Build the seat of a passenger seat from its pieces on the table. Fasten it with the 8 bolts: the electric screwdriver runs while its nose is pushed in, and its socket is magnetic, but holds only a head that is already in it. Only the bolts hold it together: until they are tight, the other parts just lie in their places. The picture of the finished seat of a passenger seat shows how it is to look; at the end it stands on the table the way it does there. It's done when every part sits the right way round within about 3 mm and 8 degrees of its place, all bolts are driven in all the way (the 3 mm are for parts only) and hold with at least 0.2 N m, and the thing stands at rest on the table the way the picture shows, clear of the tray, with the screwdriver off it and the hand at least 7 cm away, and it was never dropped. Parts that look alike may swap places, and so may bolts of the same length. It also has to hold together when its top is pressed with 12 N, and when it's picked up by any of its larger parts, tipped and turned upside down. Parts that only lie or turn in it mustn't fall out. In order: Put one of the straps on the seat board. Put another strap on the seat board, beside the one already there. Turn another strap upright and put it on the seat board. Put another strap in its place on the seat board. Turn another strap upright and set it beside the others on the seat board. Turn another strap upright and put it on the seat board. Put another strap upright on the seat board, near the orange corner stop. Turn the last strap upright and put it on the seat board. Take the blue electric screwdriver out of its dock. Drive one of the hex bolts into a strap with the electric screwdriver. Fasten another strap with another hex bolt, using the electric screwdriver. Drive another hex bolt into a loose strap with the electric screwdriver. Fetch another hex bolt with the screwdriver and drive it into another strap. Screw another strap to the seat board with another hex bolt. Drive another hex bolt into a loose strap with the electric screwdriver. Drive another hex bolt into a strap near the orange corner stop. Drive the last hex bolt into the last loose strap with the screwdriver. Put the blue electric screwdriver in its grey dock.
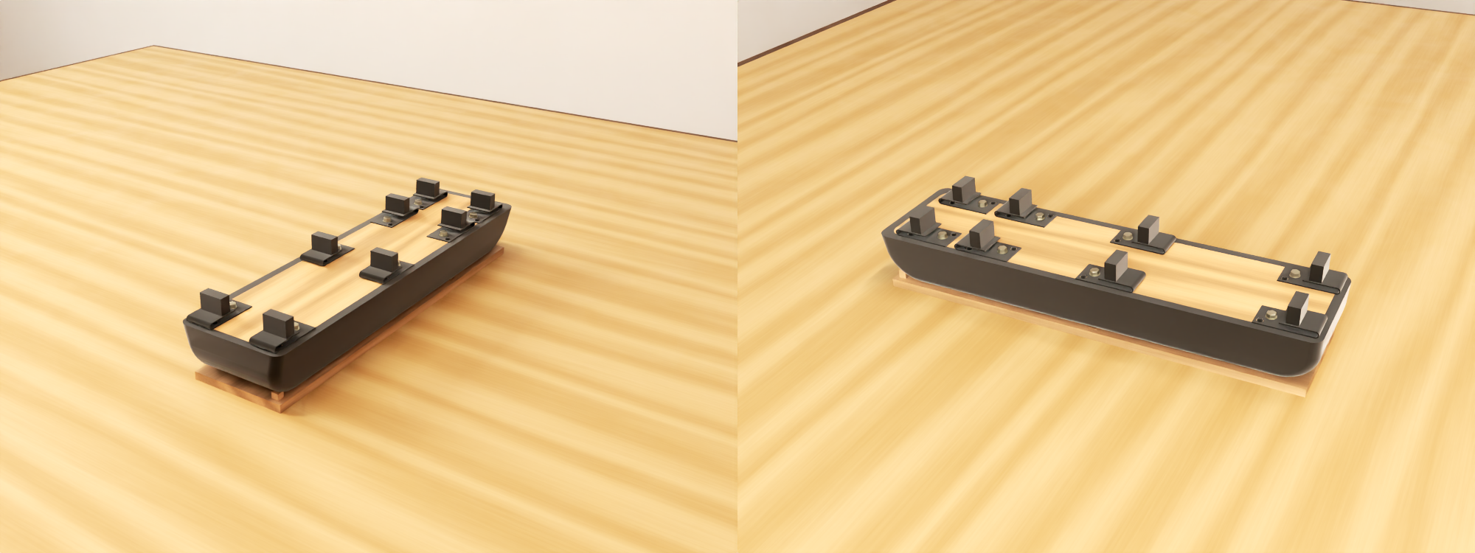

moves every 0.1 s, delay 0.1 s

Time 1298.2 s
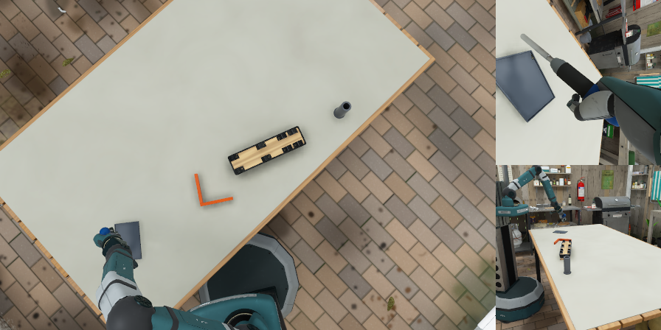C584 R381818228509587549403518485000t536563602i520535571m506537569e440688188

R507515511488514495500
R507515511489514495500
R507515510489514495500
R507515510490515495500m500509486
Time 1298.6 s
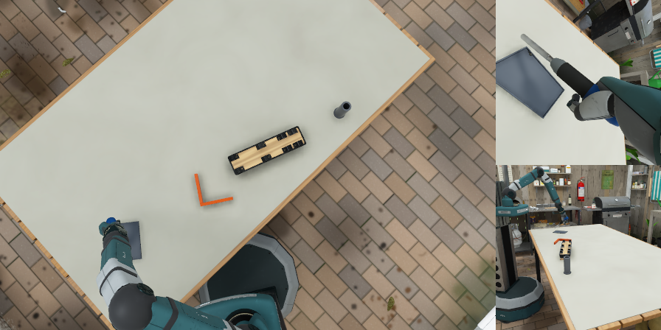C584 R385825233524592531403525503000t536563602i520535571m506537569e439694194

R506514510490514495500i501510487
R505511509492512496500
R503507506495508498500
R501504502497504499500
